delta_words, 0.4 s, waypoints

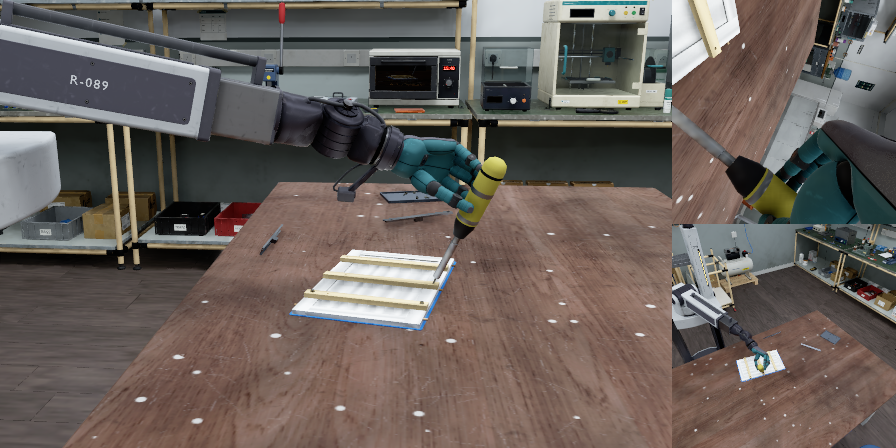R 202 252 1057, 70 46 -55, 60 3 80, 28, tips 15 21 122, 20 64 123, 4 64 122, -13 63 120, -28 60 108. Base. Camera 1165, 0 26 97, 100 0 0

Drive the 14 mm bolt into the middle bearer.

R left 31 up 11 away 24 tipnear 10 tipright 12 close 15t499527491i500489497m501491497r500498499l500500500 B500500500
